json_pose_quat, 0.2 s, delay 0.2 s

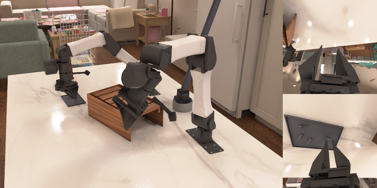R 492 -266 794, 0 11 -99, -51 85 10, 14. L 415 396 957, 46 -38 -80, 65 76 1, 45. Camera 699 1231 1443, -33 -86 -40, -93 36 0
{"right": {"position": [0.492, -0.266, 0.794], "rotation": [0.013, -0.266, 0.962, 0.055], "gripper": 0.014}, "left": {"position": [0.415, 0.396, 0.957], "rotation": [0.294, 0.327, 0.892, -0.105], "gripper": 0.045}}

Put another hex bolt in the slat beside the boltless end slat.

{"right": {"position": [0.492, -0.267, 0.792], "rotation": [0.000, 0.078, 0.991, 0.107]}}
